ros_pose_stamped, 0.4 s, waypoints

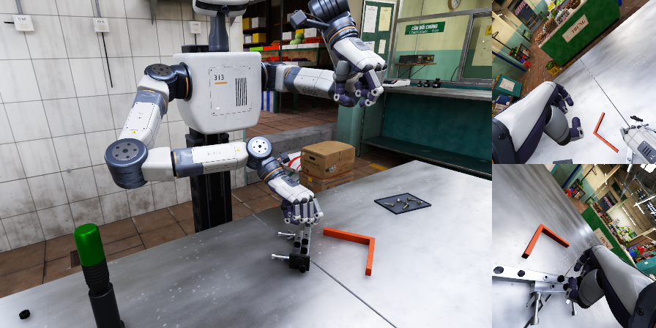R 566 -48 67, 26 -5 -96, 91 34 23, 8, tips 17 31 106, 18 63 107, 7 44 73, -10 41 64, -21 39 58. L 637 15 370, 0 0 -100, -100 0 0, 14, tips 17 -26 107, 17 -68 108, 6 -43 74, -10 -40 66, -21 -39 60. Camera 1041 -486 474, -81 48 -35, 51 86 -2
right_pose: {position: {x: 0.5661, y: -0.0476, z: 0.0675}, orientation: {x: 0.570, y: 0.811, z: 0.054, w: 0.123}}
right_gripper: {position: 0.0075}
right_thumb: {thumb_x: 0.0174, thumb_y: 0.0309, thumb_z: 0.1057}
right_index: {index_x: 0.0178, index_y: 0.0634, index_z: 0.1066}
right_middle: {middle_x: 0.0065, middle_y: 0.0436, middle_z: 0.0726}
right_ring: {ring_x: -0.0101, ring_y: 0.0407, ring_z: 0.0644}
right_little: {little_x: -0.0210, little_y: 0.0394, little_z: 0.0581}
left_pose: {position: {x: 0.6370, y: 0.0145, z: 0.3696}, orientation: {x: -0.707, y: 0.707, z: -0.001, w: 0.001}}
left_gripper: {position: 0.0145}
left_thumb: {thumb_x: 0.0169, thumb_y: -0.0260, thumb_z: 0.1066}
left_index: {index_x: 0.0171, index_y: -0.0676, index_z: 0.1082}
left_middle: {middle_x: 0.0060, middle_y: -0.0434, middle_z: 0.0740}
left_ring: {ring_x: -0.0099, ring_y: -0.0399, ring_z: 0.0658}
left_little: {little_x: -0.0213, little_y: -0.0392, little_z: 0.0595}

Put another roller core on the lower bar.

right_pose: {position: {x: 0.5590, y: -0.0536, z: 0.0772}, orientation: {x: 0.398, y: 0.884, z: 0.073, w: 0.232}}
right_gripper: {position: 0.0053}
right_thumb: {thumb_x: 0.0171, thumb_y: 0.0299, thumb_z: 0.1062}
right_index: {index_x: 0.0175, index_y: 0.0626, index_z: 0.1072}
right_middle: {middle_x: 0.0066, middle_y: 0.0433, middle_z: 0.0746}
right_ring: {ring_x: -0.0100, ring_y: 0.0405, ring_z: 0.0662}
right_little: {little_x: -0.0211, little_y: 0.0395, little_z: 0.0593}
left_pose: {position: {x: 0.6370, y: 0.0146, z: 0.3695}, orientation: {x: -0.707, y: 0.707, z: 0.000, w: 0.001}}
left_gripper: {position: 0.0144}
left_thumb: {thumb_x: 0.0168, thumb_y: -0.0258, thumb_z: 0.1067}
left_index: {index_x: 0.0169, index_y: -0.0676, index_z: 0.1081}
left_middle: {middle_x: 0.0059, middle_y: -0.0429, middle_z: 0.0736}
left_little: {little_x: -0.0212, little_y: -0.0392, little_z: 0.0596}
